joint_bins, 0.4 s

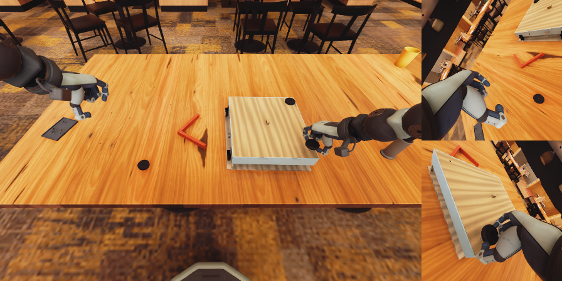R joints 145 69 38 112 48 -6 -70, 488 -316 102, -1 1 -100, 92 40 0, 23, tips 13 15 90, 13 63 91, 5 38 53, -9 37 47. L joints 158 55 52 109 67 -19 -50, 474 271 263, 0 0 -100, -97 26 0, 31, tips 13 -9 91, 13 -70 92, 5 -37 62, -8 -34 55. Torso joints 588. Base. Head 0 50. Camera 130 0 556, 64 0 -77, 0 -100 0

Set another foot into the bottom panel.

122 130 124 129 121 135 124 25 128 128 128 128 128 128 128 128 128 128 128 128 128 128 128 128 128 128 128 99 128 128 128 128 128 128 128 128 128 128 128 128 128 128 128 128 128 128
